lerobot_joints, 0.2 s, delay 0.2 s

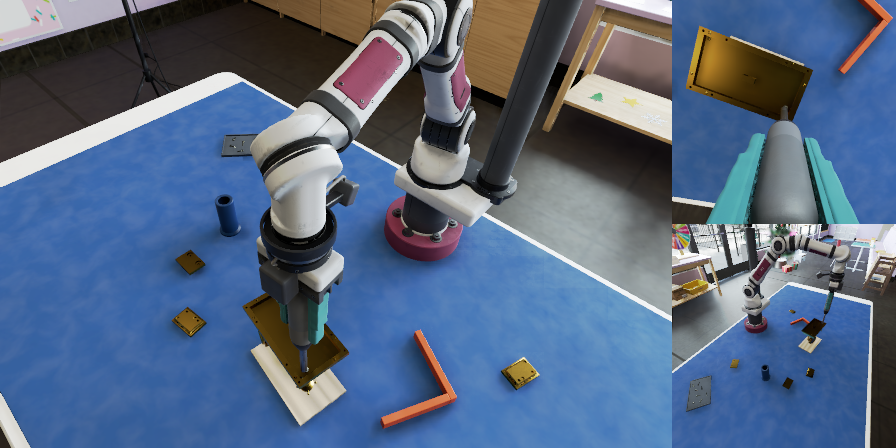R joints -12 31 68 -30 96 -22, 456 94 272, 2 -1 -100, -9 100 -1, 33. Camera 628 296 724, -51 -46 -73, -68 73 2
{"j1.pos": -12.1, "j2.pos": 31.4, "j3.pos": 67.8, "j4.pos": -30.2, "j5.pos": 96.4, "j6.pos": -22.0, "grip.pos": 41}

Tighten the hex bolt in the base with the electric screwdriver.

{"j1.pos": -11.9, "j2.pos": 31.6, "j3.pos": 68.3, "j4.pos": -29.3, "j5.pos": 95.7, "j6.pos": -21.9, "grip.pos": 0}
